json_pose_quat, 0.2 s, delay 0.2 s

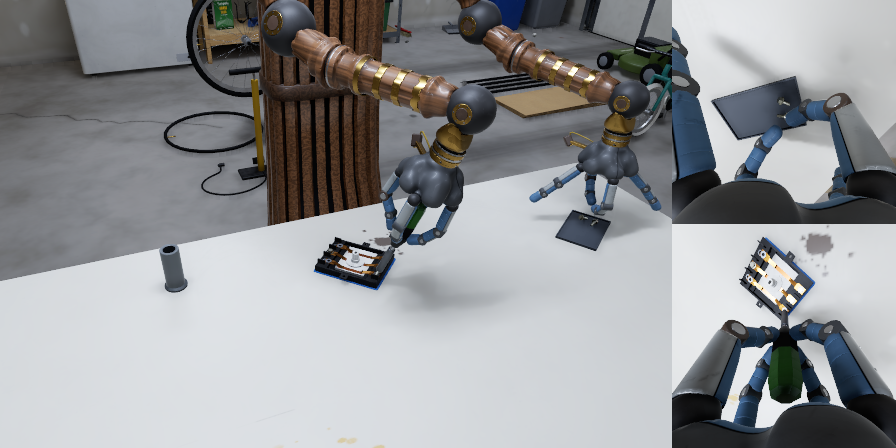R 645 -115 148, -22 -25 -94, 77 54 -33, 26, tips 0 -22 177, 24 0 178, 1 23 178, -21 0 179. L 600 453 46, -1 0 -100, -88 48 0, 14, tips 0 17 163, 146 0 158, 0 -17 163, -146 0 157. Base. Camera 1401 -571 745, -77 32 -56, 38 93 1
{"right": {"position": [0.645, -0.115, 0.148], "rotation": [0.041, -0.448, -0.878, 0.166], "gripper": 0.026, "thumb": [0.000, -0.022, 0.177], "index": [0.024, 0.000, 0.178], "middle": [0.001, 0.023, 0.178], "ring": [-0.021, 0.000, 0.179]}, "left": {"position": [0.600, 0.453, 0.046], "rotation": [0.002, 0.510, -0.860, -0.001], "gripper": 0.014, "thumb": [0.000, 0.017, 0.163], "index": [0.146, 0.000, 0.158], "middle": [0.000, -0.017, 0.163], "ring": [-0.146, 0.000, 0.157]}, "base": [0.000, 0.000, 0.000]}

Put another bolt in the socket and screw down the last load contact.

{"right": {"position": [0.648, -0.119, 0.161], "rotation": [0.042, -0.448, -0.878, 0.162], "gripper": 0.011, "thumb": [0.001, 0.005, 0.160], "index": [-0.012, -0.002, 0.154], "middle": [0.000, -0.014, 0.152], "ring": [0.016, -0.001, 0.153]}, "left": {"position": [0.600, 0.453, 0.047]}}
